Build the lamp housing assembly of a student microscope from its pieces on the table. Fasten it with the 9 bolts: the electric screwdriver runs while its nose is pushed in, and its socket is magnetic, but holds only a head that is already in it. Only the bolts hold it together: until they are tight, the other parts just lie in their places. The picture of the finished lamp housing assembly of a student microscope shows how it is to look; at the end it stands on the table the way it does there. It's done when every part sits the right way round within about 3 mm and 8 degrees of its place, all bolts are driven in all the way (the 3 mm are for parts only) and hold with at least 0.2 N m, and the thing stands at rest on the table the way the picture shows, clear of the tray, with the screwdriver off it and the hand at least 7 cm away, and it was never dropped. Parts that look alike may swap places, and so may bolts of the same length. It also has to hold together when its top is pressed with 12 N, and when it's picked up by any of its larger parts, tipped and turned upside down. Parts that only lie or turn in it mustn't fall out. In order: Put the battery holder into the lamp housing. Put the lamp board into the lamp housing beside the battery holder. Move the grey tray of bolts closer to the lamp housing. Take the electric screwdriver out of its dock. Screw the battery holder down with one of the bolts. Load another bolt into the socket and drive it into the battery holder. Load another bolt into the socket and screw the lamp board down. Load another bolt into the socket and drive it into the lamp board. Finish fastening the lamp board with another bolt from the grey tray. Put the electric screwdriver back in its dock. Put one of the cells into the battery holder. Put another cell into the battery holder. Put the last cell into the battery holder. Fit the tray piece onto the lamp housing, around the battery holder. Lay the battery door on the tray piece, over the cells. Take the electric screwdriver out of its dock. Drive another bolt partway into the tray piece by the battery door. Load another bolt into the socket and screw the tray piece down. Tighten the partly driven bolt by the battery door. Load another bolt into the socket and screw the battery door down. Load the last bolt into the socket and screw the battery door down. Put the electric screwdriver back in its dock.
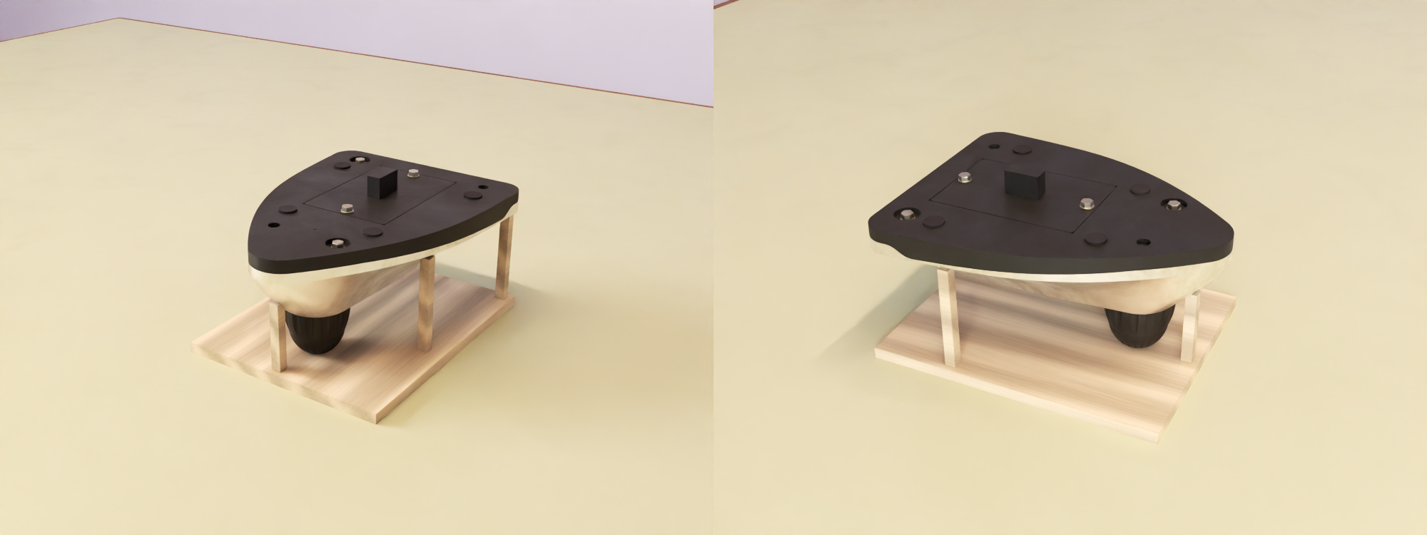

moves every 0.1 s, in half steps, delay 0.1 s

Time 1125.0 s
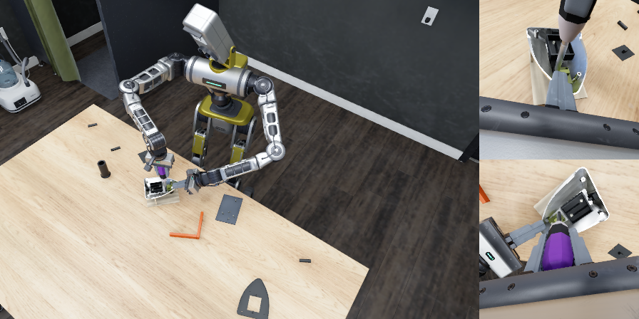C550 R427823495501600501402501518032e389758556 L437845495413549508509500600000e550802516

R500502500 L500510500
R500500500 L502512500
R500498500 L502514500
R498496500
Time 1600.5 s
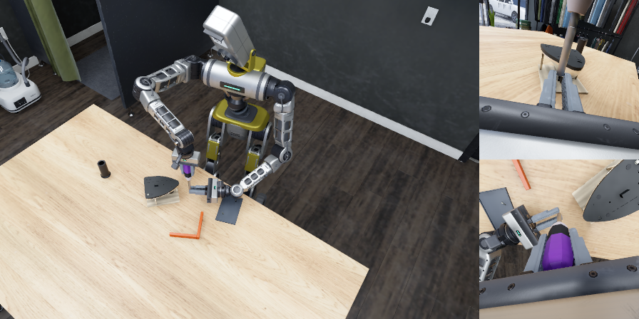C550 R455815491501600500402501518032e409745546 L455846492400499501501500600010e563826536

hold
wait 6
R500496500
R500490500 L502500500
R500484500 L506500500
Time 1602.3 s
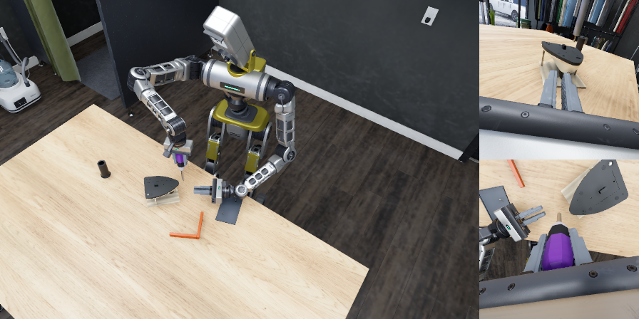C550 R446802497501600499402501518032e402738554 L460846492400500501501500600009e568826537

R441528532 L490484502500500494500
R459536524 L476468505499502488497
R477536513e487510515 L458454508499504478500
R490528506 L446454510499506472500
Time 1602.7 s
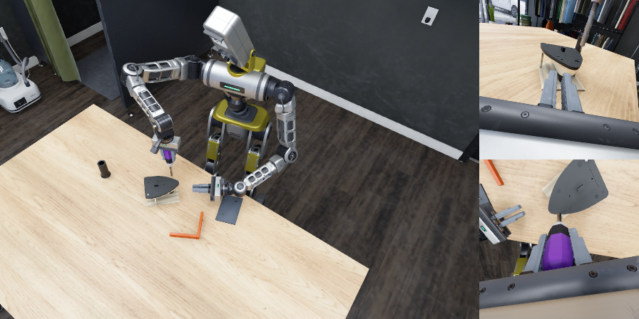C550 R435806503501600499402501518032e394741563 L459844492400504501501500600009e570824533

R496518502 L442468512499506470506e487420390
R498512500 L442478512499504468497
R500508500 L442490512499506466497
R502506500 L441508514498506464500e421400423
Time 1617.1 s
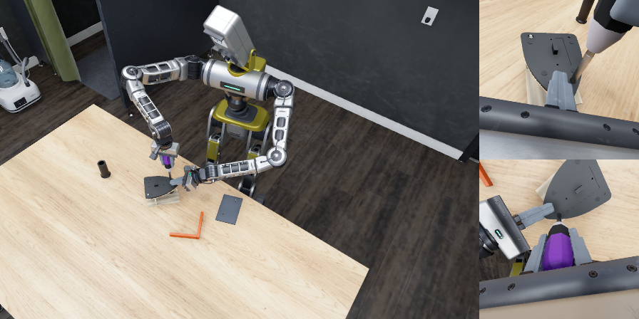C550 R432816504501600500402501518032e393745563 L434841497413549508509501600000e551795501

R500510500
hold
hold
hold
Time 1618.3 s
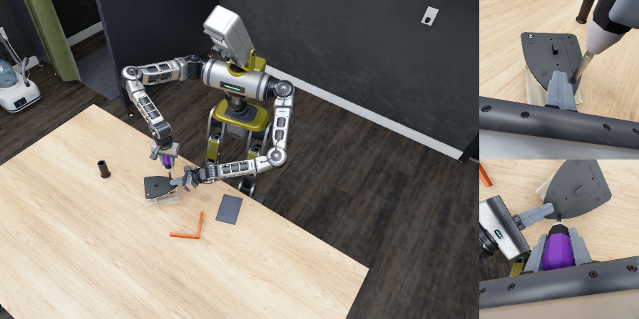C550 R432817504501600500402501518032e393745563 L434841497413549508509501600000e551795501

R500510500
hold
R500508500
hold
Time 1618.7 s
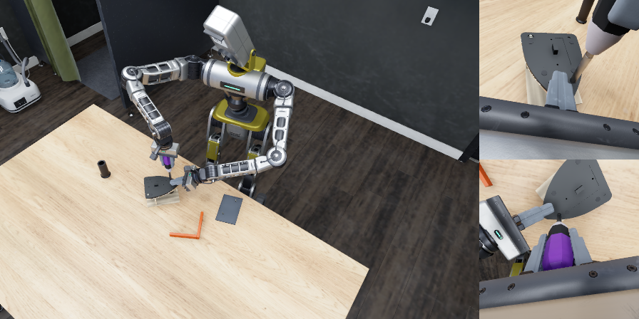C550 R432817504501600500402501518032e393745563 L434841497413549508509501600000e551795501

hold
hold
hold
hold
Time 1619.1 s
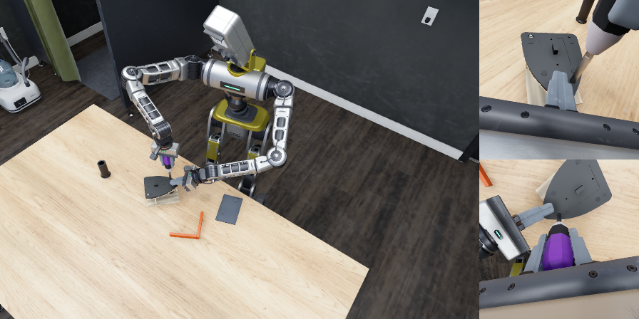C550 R432817504501600500402501518032e393745563 L434841497413549508509501600000e551795501

hold
hold
hold
hold
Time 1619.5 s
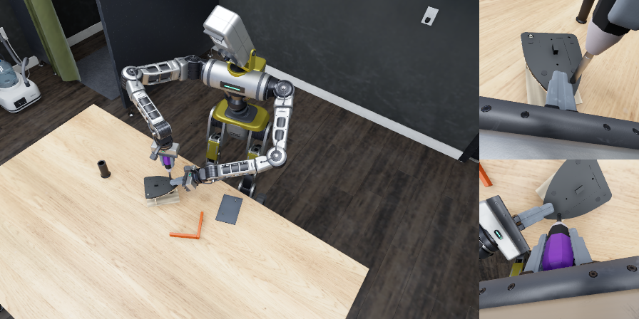C550 R432817504501600500402501518032e393745563 L434841497413549508509501600000e551795501

hold
hold
hold
hold
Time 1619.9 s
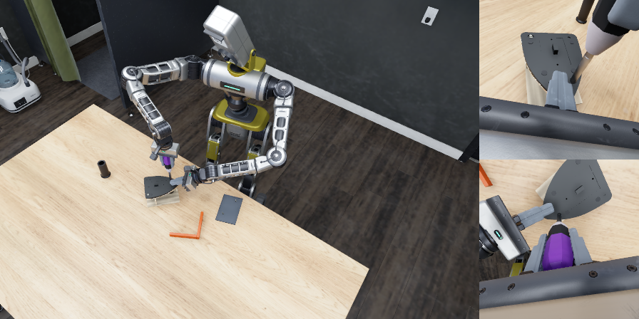C550 R432817504501600500402501518032e393745563 L434841497413549508509501600000e551795501

hold
R500508500
hold
R500508500
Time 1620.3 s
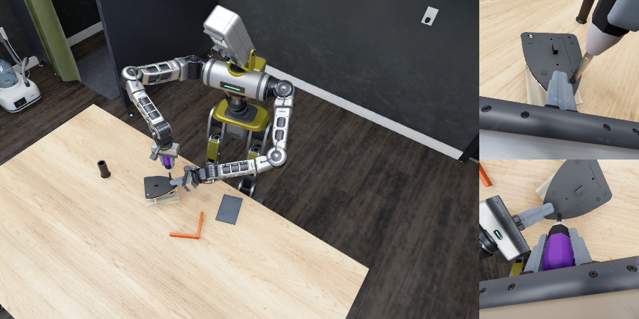C550 R432817504501600500402501517032e393745563 L434841497413549508509501600000e551795501

hold
hold
hold
hold
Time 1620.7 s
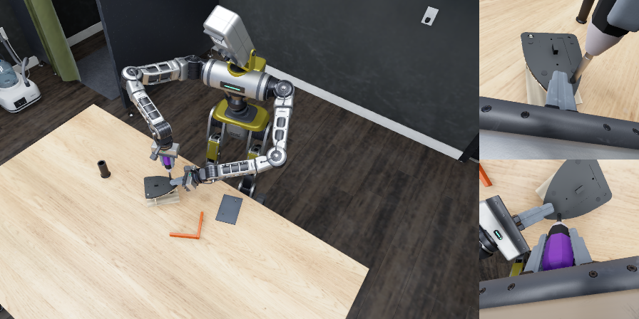C550 R432817504501600500402501518032e393745563 L434841497413549508509501600000e551795501

hold
hold
hold
R500510500
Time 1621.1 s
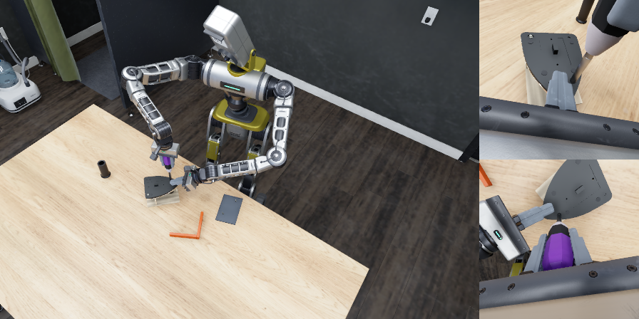C550 R432817504501600500402501518032e393745563 L434841497413549508509501600000e551795501

hold
R498508500
hold
hold
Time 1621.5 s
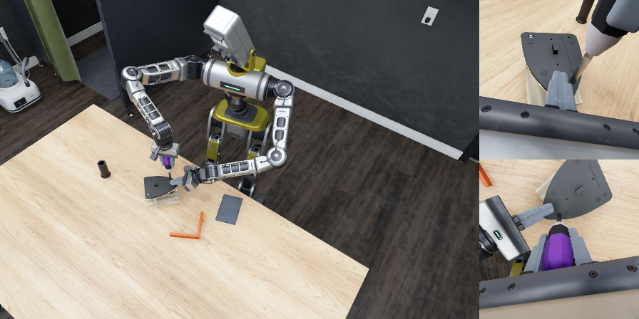C550 R432817504501600500402501518032e393746563 L434841497413549508509501600000e551795501

hold
hold
hold
hold
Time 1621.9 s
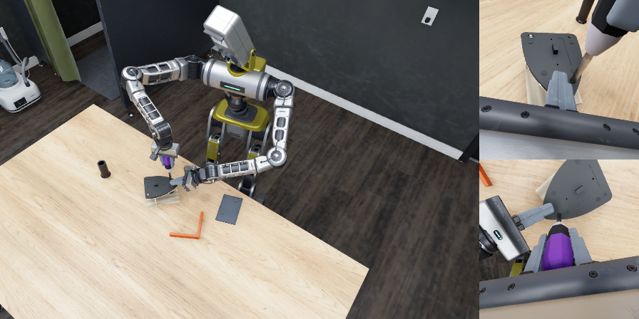C550 R432817504501600500402501518032e393746563 L434841497413549508509501600000e551795501

hold
hold
hold
hold
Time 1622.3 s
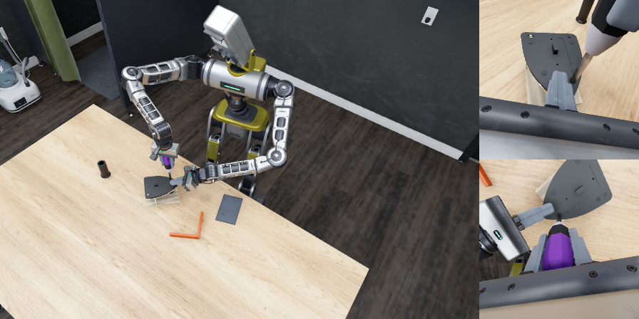C550 R432817504501600500402501518032e393746563 L434841497413549508509501600000e551795501

hold
hold
hold
hold
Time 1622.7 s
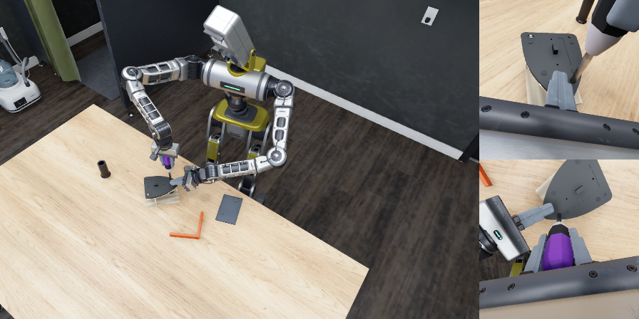C550 R432817504501600500402501518032e393746563 L434841497413549508509501600000e551795501

hold
hold
hold
hold
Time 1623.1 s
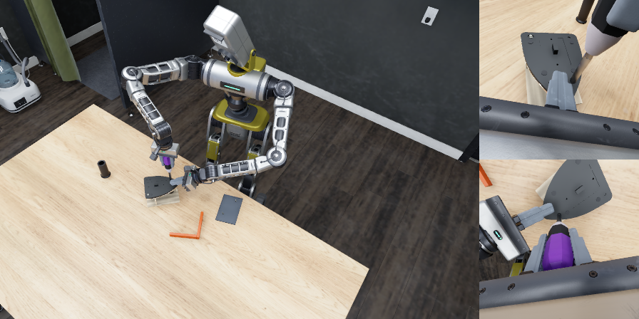C550 R432817504501600500402501518032e393746563 L434841497413549508509501600000e551795501

hold
hold
hold
hold
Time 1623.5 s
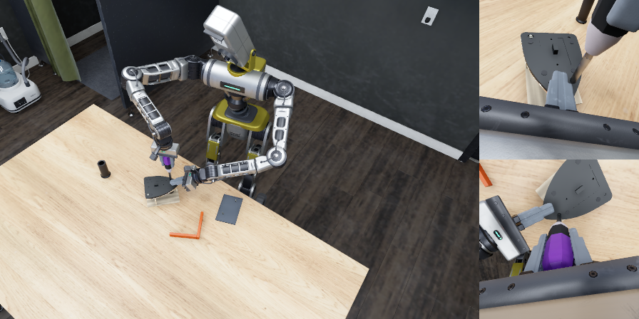C550 R432817504501600500402501518032e393746563 L434841497413549508509501600000e551795501

hold
hold
hold
hold
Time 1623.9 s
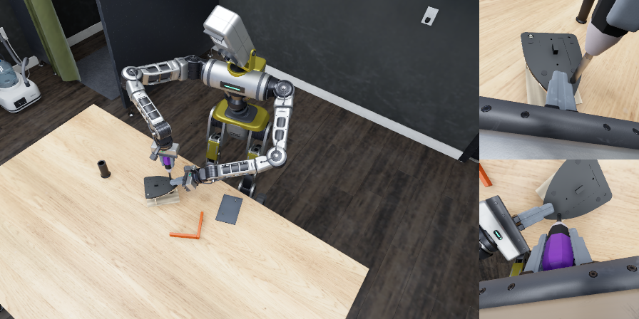C550 R432817504501600500402501518032e393746563 L434841497413549508509501600000e551795501

hold
hold
hold
hold
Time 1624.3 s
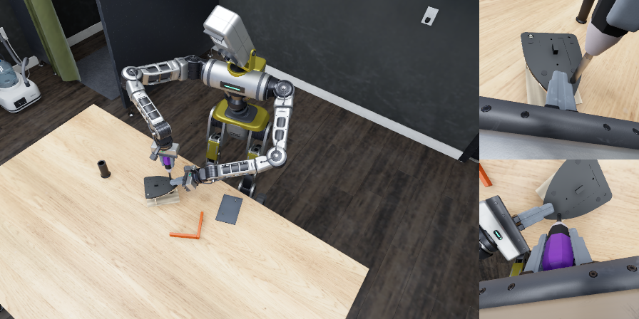C550 R432817504501600500402501518032e393746563 L434841497413549508509501600000e551795501

hold
hold
hold
hold
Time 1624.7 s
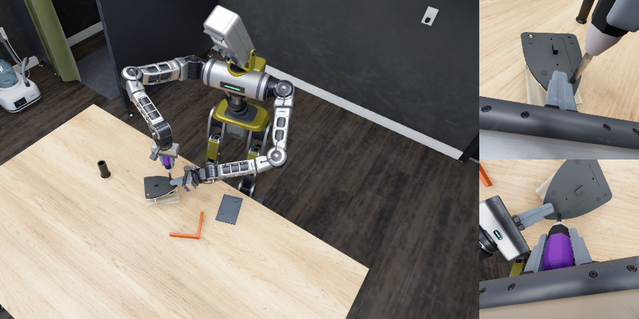C550 R432817504501600500402501518032e393746563 L434841497413549508509501600000e551795501

hold
hold
hold
hold
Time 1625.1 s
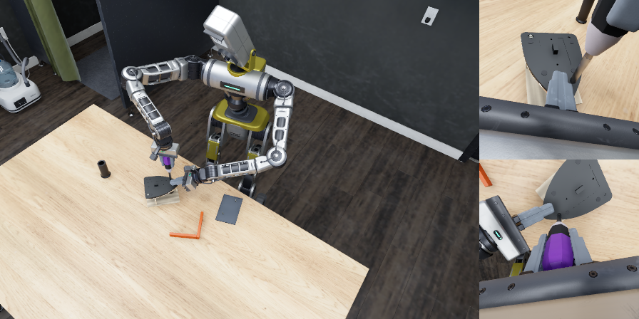C550 R432817504501600500402501518032e393746563 L434841497413549508509501600000e551795501

hold
hold
hold
hold
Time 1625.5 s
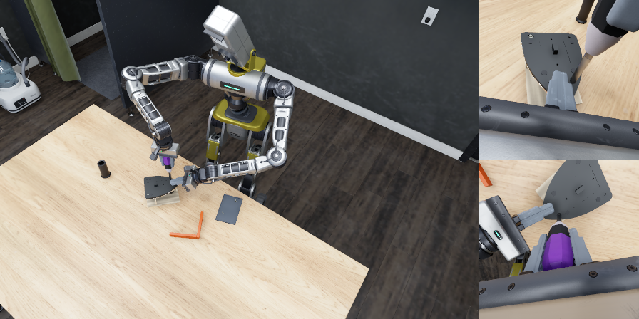C550 R432817504501600500402501518032e393746563 L434841497413549508509501600000e551795501

hold
hold
hold
hold
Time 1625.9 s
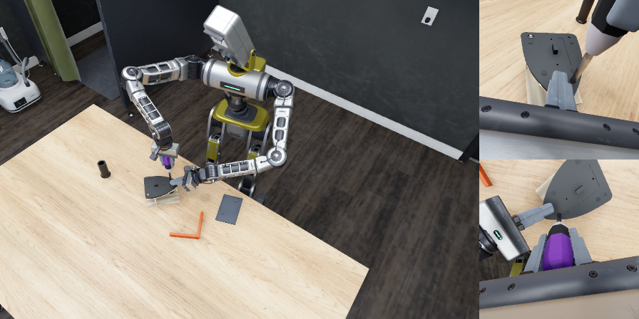C550 R432817504501600500402501518032e393746563 L434841497413549508509501600000e551795501

hold
hold
hold
hold
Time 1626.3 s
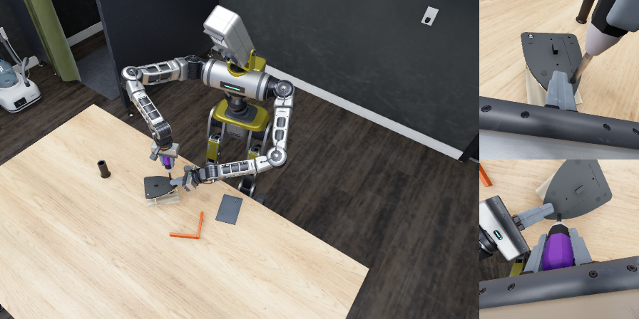C550 R432817504501600500402501518032e393746563 L434841497413549508509501600000e551795501

hold
hold
hold
hold
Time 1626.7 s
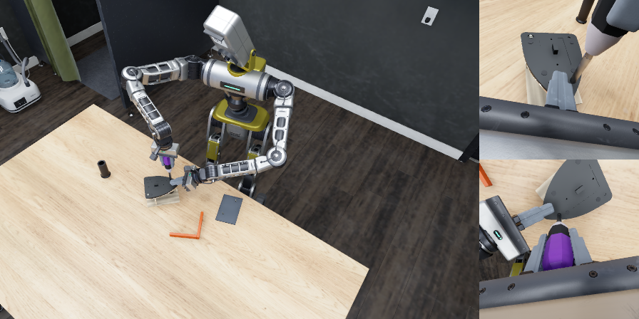C550 R432817504501600500402501518032e393746563 L434841497413549508509501600000e551795501

hold
hold
hold
hold
